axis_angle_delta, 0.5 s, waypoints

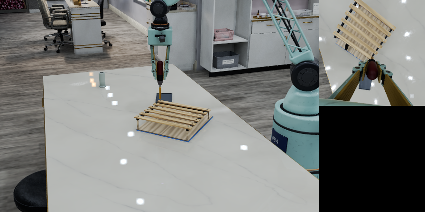R 613 -387 216, 1 -3 -100, 95 -32 2, 32. Base. Camera 1163 1365 786, -27 -88 -38, -95 30 -1

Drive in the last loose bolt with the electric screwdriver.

position: -0.4 -0.4 -0.2; rotation: -0.61 0.79 -0.05 0.8; gripper: 1.5
base: 0.0 0.0 0.0
